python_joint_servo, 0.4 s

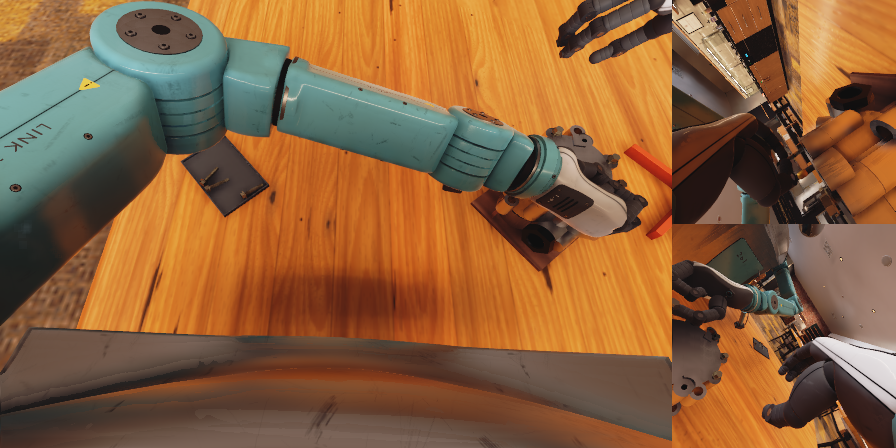R joints 65 44 -20 69 110 -104 -83, 535 -298 221, 14 40 -90, -22 90 37, 48, tips 15 16 124, 21 78 125, 4 79 125. L joints 89 -12 -104 83 23 -1 -25, 371 -330 167, 50 -82 -27, 86 52 3, 0, tips 18 -40 106, 19 -55 108, 7 -45 65. Torso joints 234. Base. Head 3 66. Camera 158 2 504, 40 2 -92, 4 -100 0
right.servo_j([1.132, 0.771, -0.354, 1.212, 1.924, -1.812, -1.453])
right.gripper.move(0.048)
right.move_thumb(0.015, 0.016, 0.124)
right.move_index(0.021, 0.078, 0.125)
right.move_middle(0.004, 0.079, 0.125)
left.servo_j([1.553, -0.204, -1.822, 1.444, 0.403, -0.012, -0.433])
left.gripper.move(0.000)
left.move_thumb(0.018, -0.040, 0.106)
left.move_index(0.019, -0.055, 0.108)
left.move_middle(0.007, -0.045, 0.065)
torso.move(0.234)
base.move(0.000, 0.000, 0.000)
head.move(0.044, 1.159)

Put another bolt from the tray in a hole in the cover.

right.servo_j([1.132, 0.771, -0.354, 1.211, 1.924, -1.812, -1.453])
right.move_thumb(0.015, 0.015, 0.124)
left.servo_j([1.422, -0.157, -1.754, 1.468, 0.295, -0.011, -0.534])
left.move_thumb(0.019, -0.042, 0.105)
left.move_index(0.020, -0.053, 0.106)
